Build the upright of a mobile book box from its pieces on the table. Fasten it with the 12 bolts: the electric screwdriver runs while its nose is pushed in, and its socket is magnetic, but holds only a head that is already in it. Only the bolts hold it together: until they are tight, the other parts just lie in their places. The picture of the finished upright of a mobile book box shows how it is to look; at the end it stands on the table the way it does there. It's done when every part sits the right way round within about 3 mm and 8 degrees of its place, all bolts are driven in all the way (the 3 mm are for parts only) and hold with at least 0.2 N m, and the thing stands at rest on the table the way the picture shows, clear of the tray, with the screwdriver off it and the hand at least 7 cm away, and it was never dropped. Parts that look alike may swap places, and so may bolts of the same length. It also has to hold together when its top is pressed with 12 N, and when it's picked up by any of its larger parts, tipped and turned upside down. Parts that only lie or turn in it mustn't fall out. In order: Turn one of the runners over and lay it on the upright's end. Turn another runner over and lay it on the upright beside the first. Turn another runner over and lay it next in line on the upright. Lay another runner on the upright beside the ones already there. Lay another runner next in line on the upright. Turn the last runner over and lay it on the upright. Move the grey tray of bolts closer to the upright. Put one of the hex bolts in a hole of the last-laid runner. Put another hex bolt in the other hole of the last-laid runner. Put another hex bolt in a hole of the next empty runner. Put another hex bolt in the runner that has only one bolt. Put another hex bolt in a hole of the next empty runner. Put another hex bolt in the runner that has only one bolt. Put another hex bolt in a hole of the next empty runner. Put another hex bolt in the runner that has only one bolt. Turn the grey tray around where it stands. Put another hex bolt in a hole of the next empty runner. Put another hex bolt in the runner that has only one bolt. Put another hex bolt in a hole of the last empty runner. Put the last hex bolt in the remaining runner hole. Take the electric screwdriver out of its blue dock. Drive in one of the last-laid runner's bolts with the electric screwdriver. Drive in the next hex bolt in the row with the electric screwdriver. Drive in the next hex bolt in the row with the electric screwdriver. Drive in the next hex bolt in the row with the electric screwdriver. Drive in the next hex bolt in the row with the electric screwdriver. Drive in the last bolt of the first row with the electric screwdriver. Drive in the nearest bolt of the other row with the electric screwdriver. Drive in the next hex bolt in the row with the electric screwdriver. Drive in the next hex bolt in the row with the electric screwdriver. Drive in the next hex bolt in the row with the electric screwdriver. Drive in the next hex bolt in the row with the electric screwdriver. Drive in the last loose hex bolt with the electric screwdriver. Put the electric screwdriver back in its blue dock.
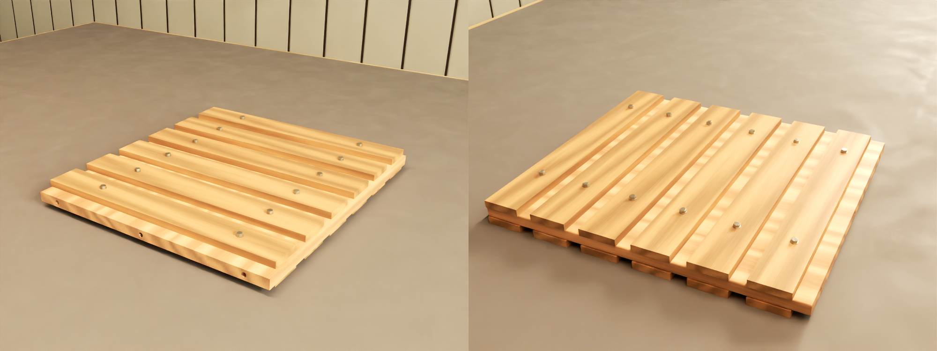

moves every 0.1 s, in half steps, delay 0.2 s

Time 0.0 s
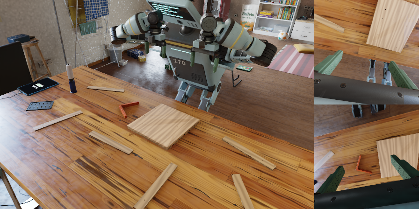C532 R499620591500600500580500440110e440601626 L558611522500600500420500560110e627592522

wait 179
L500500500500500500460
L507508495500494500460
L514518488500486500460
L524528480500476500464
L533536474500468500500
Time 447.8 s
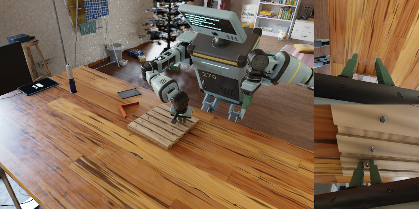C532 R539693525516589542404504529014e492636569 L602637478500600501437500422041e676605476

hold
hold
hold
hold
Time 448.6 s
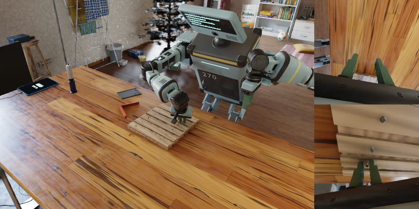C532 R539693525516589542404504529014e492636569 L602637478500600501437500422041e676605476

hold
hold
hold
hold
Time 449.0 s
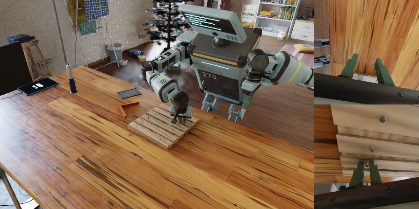C532 R539693525516589542404504529014e492636569 L602637478500600501437500422041e676605476

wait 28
R500494502
R500470502
R495448507500500500520
R483438523496498499500
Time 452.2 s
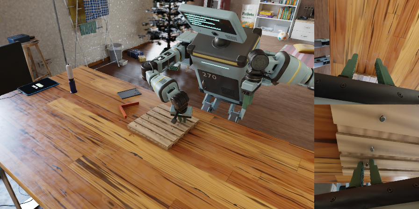C532 R539690526516589542404504529014e491634569 L602637478500600501437500422041e676605476

R471446537491496496500e455466546
R464472542481494490500
R461494546472490487500
R452504558468488486500
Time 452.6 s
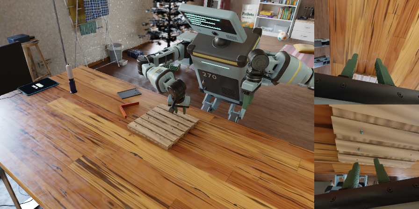C532 R533680532518592535404509525034e482628578 L602637478500600501437500422041e676605476

R444504569468488486500
R441504574468488488500
R441504574467486490500
R440502570467486492500
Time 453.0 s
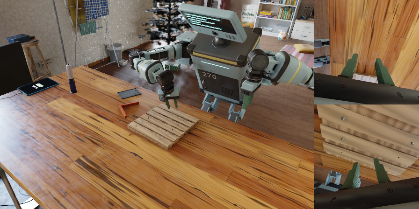C532 R522681546525596514404524512034e469631605 L602637478500600501437500422041e676605476

R440502570467488492500
R440504570467488494500
R440504572466488496500
R439504574466488496500
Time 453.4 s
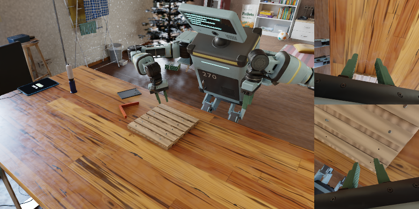C532 R509681562531595492405530496034e466631639 L602637478500600501437500422041e676605476

R437502574466488496500
R438502572466488498500
R438500572464488499500
R440500572463488501500e571462599
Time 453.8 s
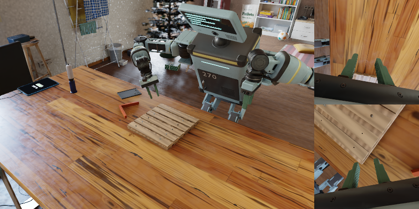C532 R496682577535589471407530479034e477625670 L602637478500600501437500422041e676605476

R440500570465490504500
R440500570465490504500e563480567
R440500572465490504500
R442500570464492506500
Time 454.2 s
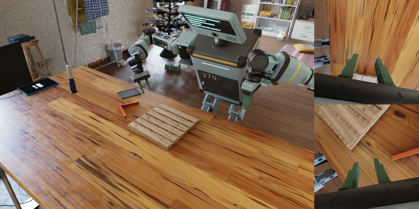C532 R481681595537577448409519464034e491617689 L602636478500600501437500422041e676605476

R447502565464492507500
R459500547464492509500
R466506538468494508500e520524514
R463520544479496504500 Le500500500
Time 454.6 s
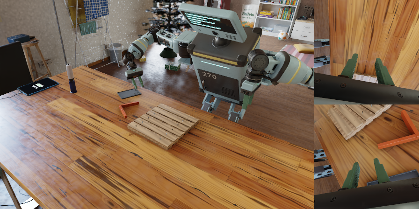C532 R471682606537564433410506457034e500618696 L602637478500600501437500422041e676605476

R465532544489498502500e496518499
R476542528
R490542512
R497522504
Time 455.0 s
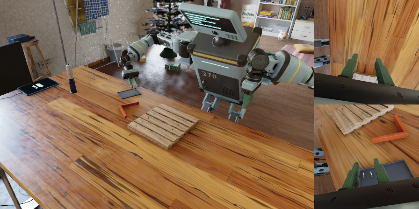C532 R465688615536557426411499455034e500622696 L602636478500600501437500422041e676604476

hold
hold
hold
hold
hold
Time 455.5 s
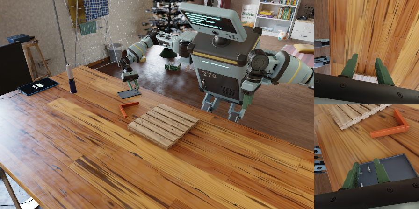C532 R464691615536558427411499455034e499622695 L602637478500600501437500422041e676605476

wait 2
R500502500500500500478
R500510500
R500520498
R500524498
R500520498500500498500
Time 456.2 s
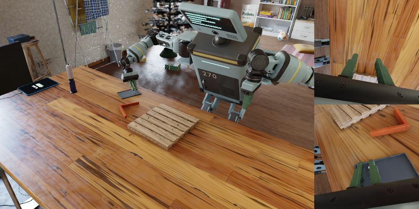C532 R464693615536558427411499455012e498623695 L602637478500600501437500422041e676605476

R498516498
R498514500
R500512502
R502508500
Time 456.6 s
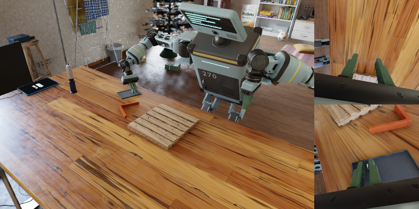C532 R464697615537557427411500455012e496623693 L602637478500600501437500422041e676605476

R500504500
hold
R500502500
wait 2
R500502500500500500488
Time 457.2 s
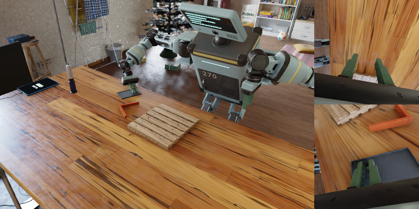C532 R464698615537557427411500455012e496623693 L602637478500600501437500422041e676605476

hold
hold
hold
hold
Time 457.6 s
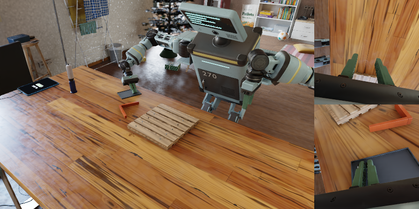C532 R464698615537557427411500455006e496623693 L602637478500600501437500422041e676605476

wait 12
R500486500
R500464498
R508444487
R517434475502500498500e521492516
R520450471511502494500
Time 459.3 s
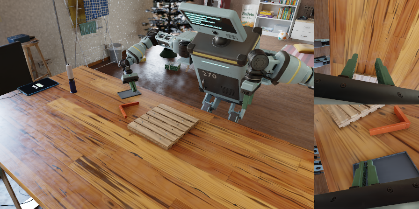C532 R465691614537557427411500455006e498622695 L602637478500600501437500422041e676605476

R517478477522506490500
R519496475531508487500
R522498468533508486500
R525498462533510488500
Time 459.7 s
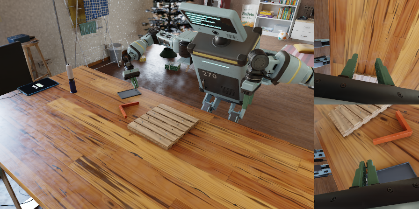C532 R469684608538566435409512459006e498619695 L602637478500600501437500422041e676604476

R528498458533510488500
R529498457532512490500
R529500457532512492500
R530500457532512492500
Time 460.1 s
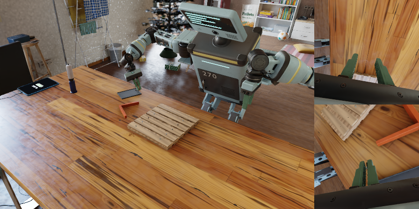C532 R476684598540578452408530474006e492617689 L602637478500600501437500422041e676604476

R529500457532514492500
R529498457532514494500
R528498458531514496500
R528498458533516496500
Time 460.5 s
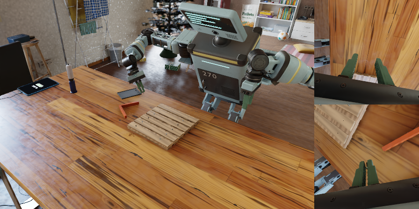C532 R481684590540585465408539488006e483620680 L602637478500600501437500422041e676604476

R528498458533516496500
R528498458533516498500
R528498458533516500500
R529498457532516502500
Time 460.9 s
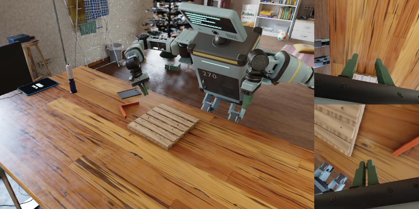C532 R487683581539590483409541509006e475625667 L602637478500600501437500422041e676604476

R529498457532516502500
R526496458532516504500
R526496458531516506500
R528496458529516506500
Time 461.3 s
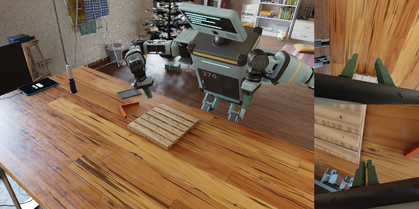C532 R493683572536593501411534529006e468630648 L602637478500600501437500422041e676604476

R529496457529516508500
R526496458531516510500
R525496464531516510500
R520498471529516509500
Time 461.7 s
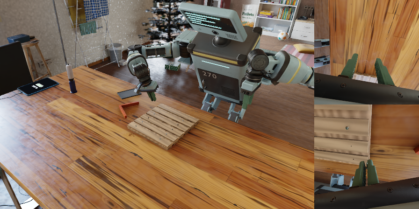C532 R500682561531593520414518548006e466632628 L602637478500600501437500422041e676604476

R514500480529516509500
R516504479523512508500e507496442
R519512473513508507500
R517520475506504503500
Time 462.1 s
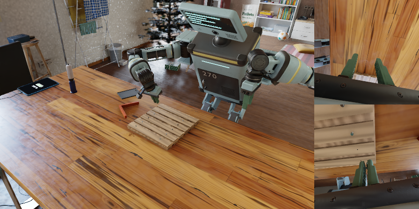C532 R503682557528590534419504558006e467632613 L602637478500600501437500422041e676605476

R512528482
R506528491500500500500
R501520496
R500510498
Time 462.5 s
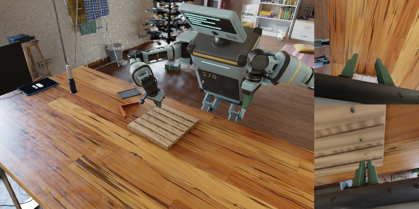C532 R506687553527589536420501560006e469634607 L602637478500600501437500422041e676605476

R500504500
hold
hold
hold
hold
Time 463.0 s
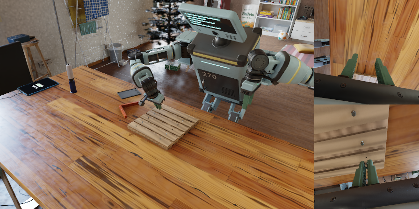C532 R506688553527589536420501560006e469635607 L602637478500600501437500422041e676605476

hold
R500502500
R500508500
R498510500
R498510500
R500510500
R500510500
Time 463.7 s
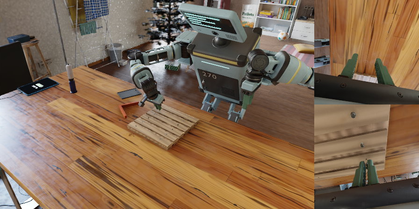C532 R505690553527589536420501560006e469636607 L602637478500600501437500422041e676605476

R498508500
hold
R500502500
R500502500
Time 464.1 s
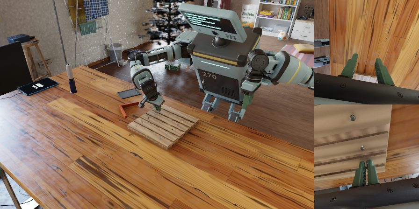C532 R505692553527589536420501560006e469637607 L602637478500600501437500422041e676605476

R500504500
hold
R500504500
R500506500
R500500500
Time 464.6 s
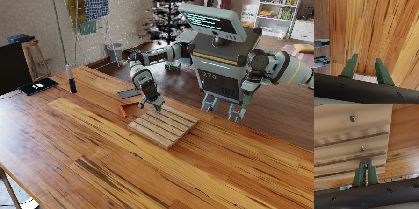C532 R505692553527589536420501560006e469637607 L602637478500600501437500422041e676605476

hold
hold
hold
hold
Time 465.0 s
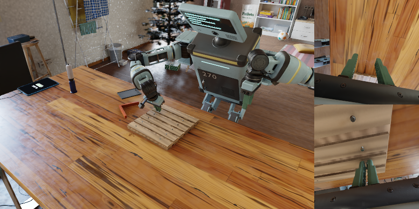C532 R505692553527589536420501560006e469637607 L602637478500600501437500422041e676605476

hold
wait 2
R500498500
R502496500
hold
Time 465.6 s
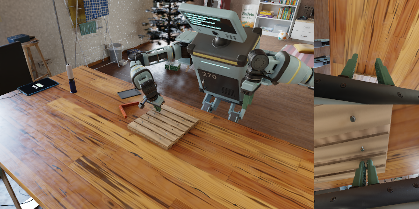C532 R505692553527589536420501560006e469637607 L602637478500600501437500422041e676605476

R500500500
R500504500
hold
R500504500
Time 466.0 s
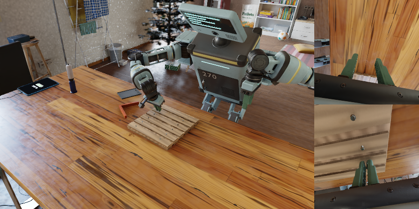C532 R505692553527589536420501560006e469637607 L602637478500600501437500422041e676605476

R500504498
R500506500
R500506500
hold
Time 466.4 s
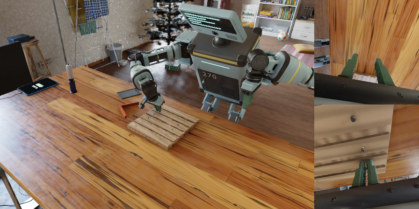C532 R506693553527589536420501560006e470637607 L602637478500600501437500422041e676605476

hold
hold
hold
hold
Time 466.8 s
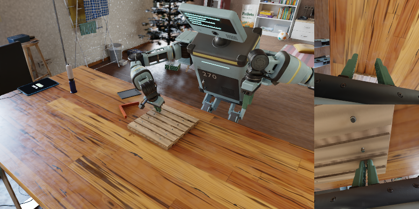C532 R506693553527589536420501560006e470637607 L602637478500600501437500422041e676605476

R500502500500500500515
R500502500500500500508
hold
hold
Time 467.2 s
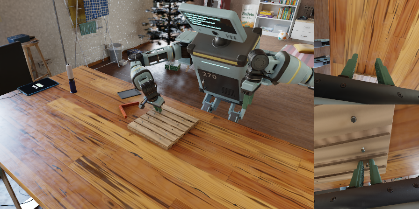C532 R506693552527589536420501560021e470637607 L602637478500600501437500422041e676605476

hold
hold
hold
hold
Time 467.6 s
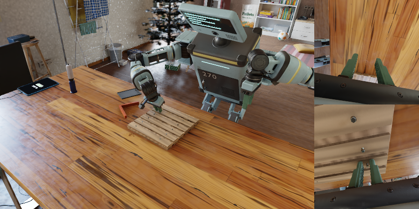C532 R505693553527589536420501560014e470637607 L602637478500600501437500422041e676605476

hold
hold
hold
hold
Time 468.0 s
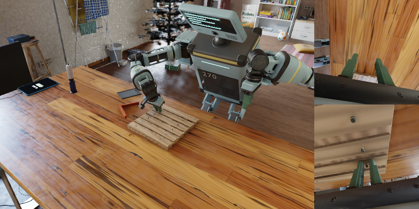C532 R505693553527589536420501560014e470637607 L602637478500600501437500422041e676605476

hold
hold
hold
hold
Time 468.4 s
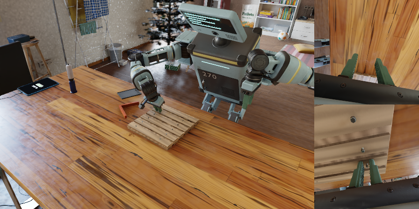C532 R505693553527589536420501560014e470637607 L602637478500600501437500422041e676605476

hold
hold
hold
R500486500
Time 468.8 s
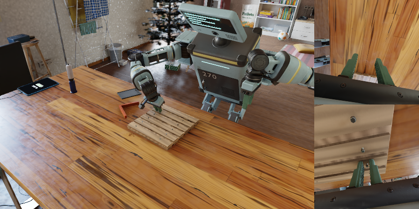C532 R505693553527589536420501560014e470637607 L602637478500600501437500422041e676605476

R500462500500500500520
R493444513498500500500
R484438532496498497500
R483454535489492494500
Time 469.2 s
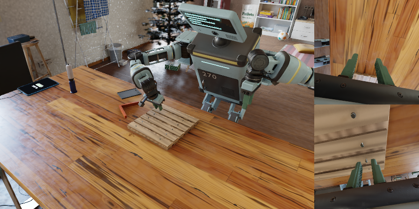C532 R505686554527590535420501560034e469634608 L602637478500600501437500422041e676605476

R485478526478486490500
R484496530472484487500
R478502541472484487500
R475502548472484489500
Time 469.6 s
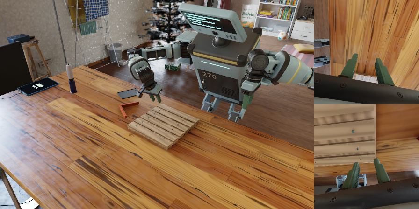C532 R501680562532592523415517550034e466632622 L602637478500600501437500422041e676605476

R474502550469482490500
R474502550469482492500
R474504550469484492500
R474504550469484494500
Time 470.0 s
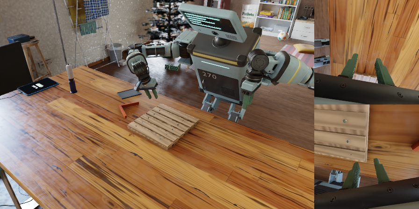C532 R496680571536593508411531535034e467631643 L602637478500600501437500422041e676605476

R472504552468482496500
R472502550470482496500
R472502550470484496500
R472502550468484498500
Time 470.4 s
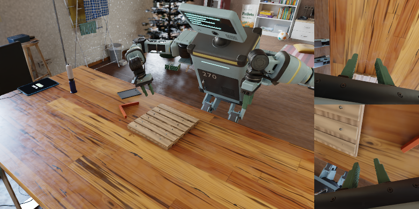C532 R490681582539591491410540514034e473627664 L602637478500600501437500422041e676605476

R472502552467484500500
R472502552467484502500
R470500551467484502500e548476558
R470500549467484504500
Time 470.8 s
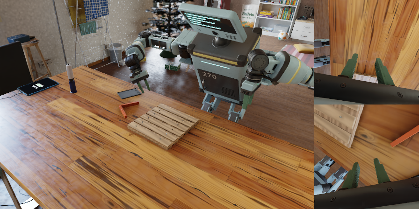C532 R484682593542587474409542493034e483619680 L602637478500600501437500422041e676605476

R472500550467484504500
R470498549468486506500
R472500550468486506500e538494536
R472502550466486508500
